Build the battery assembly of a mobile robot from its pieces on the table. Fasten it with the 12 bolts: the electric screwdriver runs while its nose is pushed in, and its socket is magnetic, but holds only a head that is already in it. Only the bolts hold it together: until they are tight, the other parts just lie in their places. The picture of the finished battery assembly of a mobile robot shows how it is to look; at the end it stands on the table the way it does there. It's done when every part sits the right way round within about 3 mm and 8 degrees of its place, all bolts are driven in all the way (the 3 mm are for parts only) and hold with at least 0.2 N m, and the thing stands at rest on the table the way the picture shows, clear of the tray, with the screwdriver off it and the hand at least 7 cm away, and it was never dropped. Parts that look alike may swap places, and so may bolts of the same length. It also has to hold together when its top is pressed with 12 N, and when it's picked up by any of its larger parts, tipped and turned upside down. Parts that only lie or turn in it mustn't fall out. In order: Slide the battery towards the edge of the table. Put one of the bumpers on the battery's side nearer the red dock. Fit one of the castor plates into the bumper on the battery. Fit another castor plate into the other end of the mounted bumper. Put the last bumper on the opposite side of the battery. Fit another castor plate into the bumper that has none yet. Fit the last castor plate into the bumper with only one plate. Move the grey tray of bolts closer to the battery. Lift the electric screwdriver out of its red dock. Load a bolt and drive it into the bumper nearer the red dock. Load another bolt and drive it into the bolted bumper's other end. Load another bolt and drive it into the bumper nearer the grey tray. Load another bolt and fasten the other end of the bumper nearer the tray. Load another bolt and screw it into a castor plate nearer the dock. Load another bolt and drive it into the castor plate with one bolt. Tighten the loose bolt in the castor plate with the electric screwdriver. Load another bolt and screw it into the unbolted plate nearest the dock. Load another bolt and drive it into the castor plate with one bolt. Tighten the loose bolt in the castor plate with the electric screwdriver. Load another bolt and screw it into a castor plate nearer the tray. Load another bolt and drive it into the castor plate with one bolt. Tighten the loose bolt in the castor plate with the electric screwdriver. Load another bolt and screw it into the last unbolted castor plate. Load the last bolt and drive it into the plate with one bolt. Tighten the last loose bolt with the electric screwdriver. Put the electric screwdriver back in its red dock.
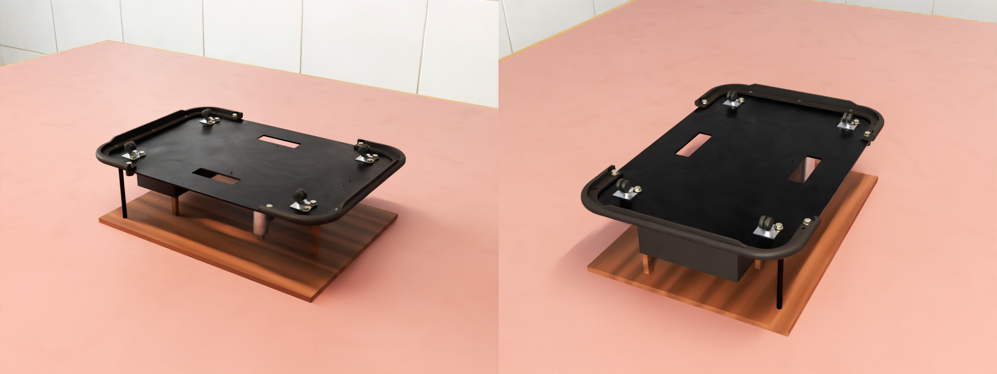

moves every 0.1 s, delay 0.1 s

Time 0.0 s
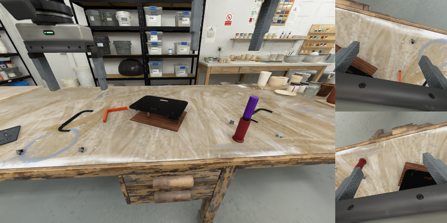C529 R535501313500600500400500494110e586480275 L451523319500600500400500494110e406501273 E497529

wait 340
R500498500 L500498500
R500493500e500493500 L500493500e500493500
R500486500e501485500 L500486500e500485500
R500480500e501478500 L500480500e499479500
R500475500e501474500 L500475500e499474500
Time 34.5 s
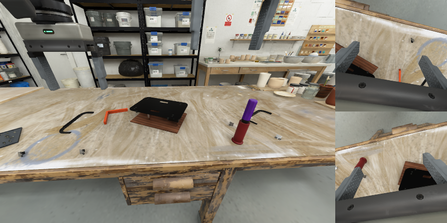C529 R535501313500600500400500494110e586480275 L451523319500600500400500494110e406501273 E497529

R500471500e501470500 L500471500e500470500
R500468500e502467501 L500468500e499468501
R500468500e503465502 L500468500e498467502
R499470500e506464504 L500471500e496468503
R500474500e508467506 L500474500e494470503
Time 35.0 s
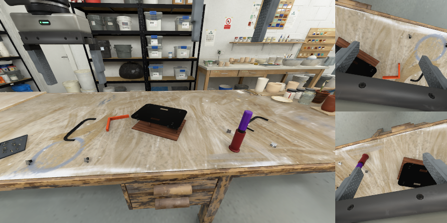C529 R535497313499600500400499494110e583478273 L451519319500600500400500494110e408498272 E497529

R500479500e509471508 L500479500e493475504
R500485501e510477509 L500485500e493482505
R500492501e509485508 L500493500e493489505
hold
hold
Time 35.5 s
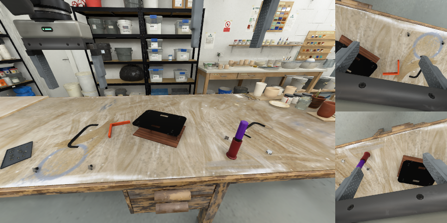C529 R535501313500600500400500494110e586480275 L451523319500600500400500494110e406501273 E497529

hold
R499499500
hold
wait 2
E502501
E519508
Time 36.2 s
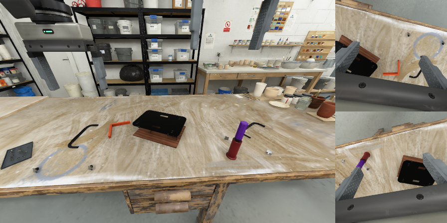C529 R535501313500600500400500494110e585480275 L451523319500600500400500494110e406501273 E497529

E548520
E576532
E589538
E578533
E550521
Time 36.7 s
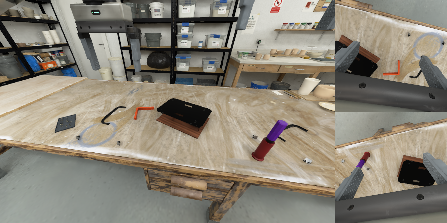C537 R560498301500600500403500525110e597477249 L483520333500600500403500525110e426498303 E515537

hold
hold
hold
hold
hold
hold
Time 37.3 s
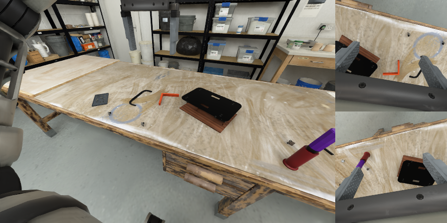C540 R569497294500600500407500537110e599476238 L496519335500600500407500537110e436497313 E522540

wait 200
B501500500
B510500500
B525500500
B539500500
B545500501
B541500501
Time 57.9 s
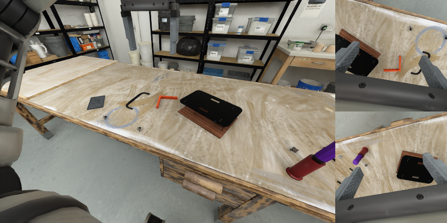C540 R569497294500600500407500537110e598476238 L496519335500600500407500537110e436497313 E522540

B528500500
B511500500
R499499497
hold
hold
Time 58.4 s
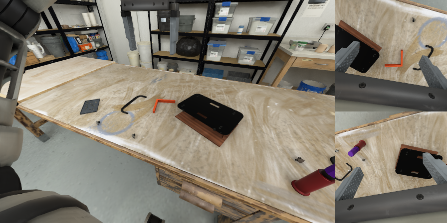C540 R569497294500600500407500537110e599476238 L496519335500600500407500537110e436497313 E522540

hold
hold
L500500500
hold
hold
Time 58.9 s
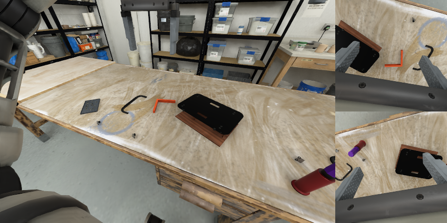C540 R569497294500600500407500537110e599476238 L496519336500600500407500537110e436497313 E522540

hold
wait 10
L503502502501501499500
L507504504502503499500
L511507506503505498500
L516510508504506497500
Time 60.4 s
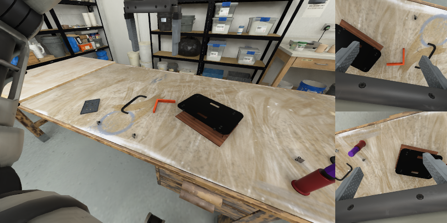C540 R569497294500600500407500537110e599476238 L499520337502600503409501541110e437497314 E522540

L521513511505508496500
L526515513506510495500
L531517514508513494500
L535519515510515493500
L540520515512517493500
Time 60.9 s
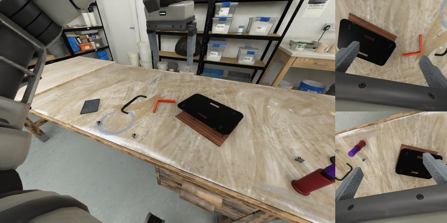C540 R569497294500600500407500537110e599476238 L514529344513598514420502560110e443502317 E522540

L544521514513520492500
L549522513514522491500
L553521510516524490500
L556519507518526490500
L557516504521527489500
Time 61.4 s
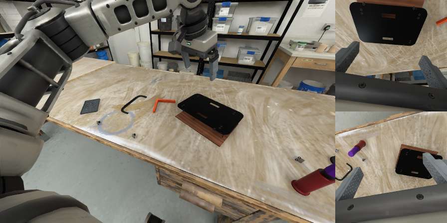C540 R569497294500600500407500537110e599476238 L541541350538588529452492587110e452511322 E522540

L556512504524527488500
L552505505527525487500e512524506
L546497507530523487500
L539489509533521487500
L532484508535520488500e500511501
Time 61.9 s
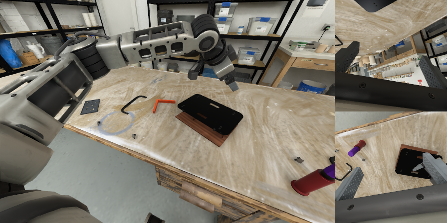C540 R569497294500600500407500537110e599476238 L570541354574551543489445583110e458522324 E522540

L526482502536520489500e498506501
L523483493537521491500
L520488481537524493500e497507501
L518495470537527495500
L515497461538528497500e499505500
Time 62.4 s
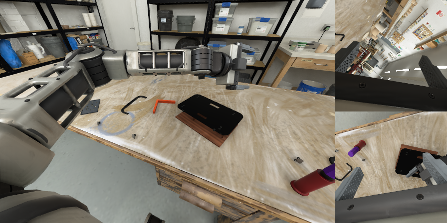C540 R569498294500600500407500537110e599476238 L581535347594516529504407536110e457527325 E522540

L512500456539529498500
L510498454541531498500
L507497456544531498500e507499500
L503500460545530499500
L499505467545529500500e511498499
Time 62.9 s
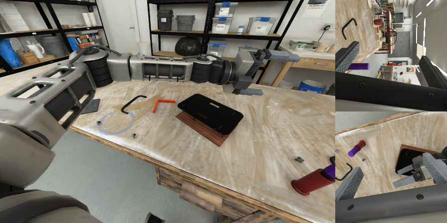C540 R569497294500600500407500537110e599476238 L585535323598509481499411455110e460526325 E522540

L495512475544528501500
L491521483542526504500e512498499
L488527491540525507500e512498499
Re500501500 L484532499538523509500e512497498
L480534508536522511500e511496498
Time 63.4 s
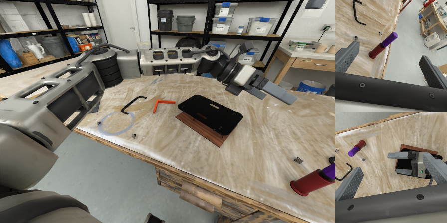C540 R569498294500600500407500537110e599476238 L580547316578544456469466411110e466525324 E522540

L477532516533520514500e511497497
L475528522530518515500e511496497
L473526525527516516500e510497498
L472520528524514517500e509496498
L472517528521512517500e510497498
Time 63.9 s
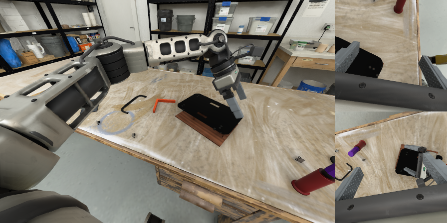C540 R569497294500600500407500537110e599476238 L566561328547583470443502418110e472523323 E522540

L472513528518510517500e509497497
L472508527515508517500e508497497
L474505524513506516500e507498498
L476502521511505514500
L479501518509504512500e505499498
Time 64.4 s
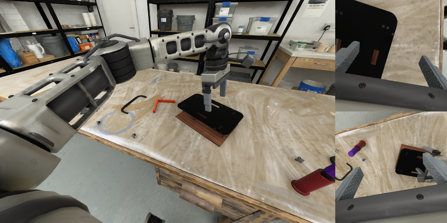C540 R569497294500600500407500537110e599476238 L550565343514599492430504429110e475521322 E522540

L482499515507503511500
L485498511505502509500e504500499
L488497508504502507500
L492500506503501505500
L496500504
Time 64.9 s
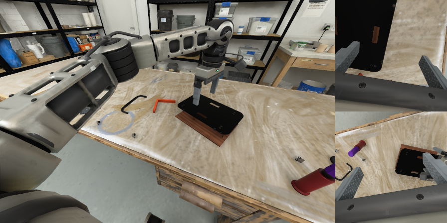C540 R569496294500600500407500537110e599476238 L544564348501600500427500432110e477520321 E522540

hold
hold
hold
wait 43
L501504501500500500460
L502513503500500501460
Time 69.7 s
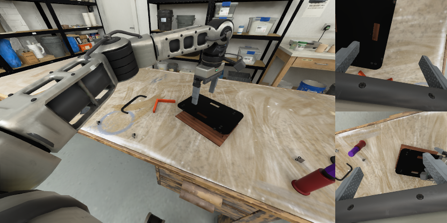C540 R569496294500600500407500537110e599476238 L544564348500600500427500432106e477520321 E522540

L502523506500500501460
L503531507500500500465
L503535508
L503535508
L503532508
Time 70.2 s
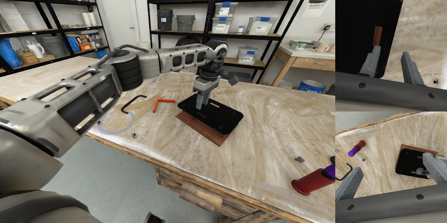C540 R569496294500600500407500537110e598476238 L545583352499600500427500432039e480529321 E522540

L503526506
L502517503
L501507501
hold
hold
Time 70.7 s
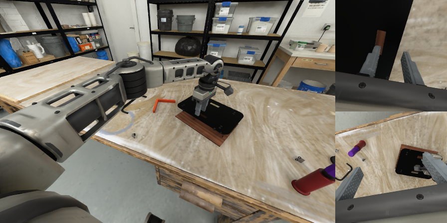C540 R569496294500600500407500537110e598476238 L546589353500600500427500432039e482533321 E522540

hold
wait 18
L500503500
L500510500
L501516499501501500500
L501516499
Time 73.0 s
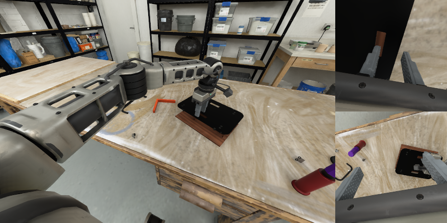C540 R569496294500600500407500537110e599476238 L546592353500600501427500432039e482534321 E522540

L500514500500500500500
L500511500
L500508500
L500504500
hold
